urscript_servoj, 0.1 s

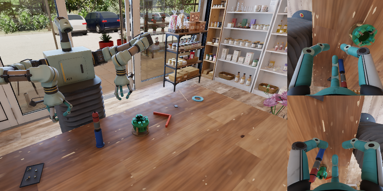R joints 110 45 -102 124 -108 101 77, 402 -197 958, 0 1 -100, -86 52 0, 40, tips 0 -28 132, 24 14 132, -24 14 132. L joints 120 42 -115 124 -100 89 91, 401 183 962, 0 1 -100, 73 68 1, 34, tips 0 25 147, 21 -12 147, -22 -13 147. Torso joints 306. Base. Camera 1252 -277 1460, -72 52 -46, 59 81 -1
servoj([1.9207, 0.7835, -1.7855, 2.1661, -1.8937, 1.7603, 1.3448]) # right
rq_move(183) # right
set_thumb([0.000, -0.028, 0.132]) # right
set_index([0.024, 0.014, 0.132]) # right
set_middle([-0.024, 0.014, 0.132]) # right
servoj([2.0931, 0.7339, -2.0138, 2.1597, -1.7499, 1.5589, 1.5923]) # left
rq_move(194) # left
set_thumb([0.000, 0.025, 0.147]) # left
set_index([0.021, -0.012, 0.147]) # left
set_middle([-0.022, -0.013, 0.147]) # left
set_torso([0.306])
set_base([0.000, 0.000, 0.0000])

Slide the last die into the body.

servoj([1.9210, 0.7759, -1.7845, 2.1651, -1.8935, 1.7622, 1.3493]) # right
rq_move(184) # right
set_thumb([0.000, -0.027, 0.132]) # right
servoj([2.0935, 0.7415, -2.0158, 2.1610, -1.7508, 1.5575, 1.5879]) # left
set_index([0.022, -0.013, 0.147]) # left
set_middle([-0.022, -0.012, 0.147]) # left
set_base([0.000, 0.037, 0.0001])
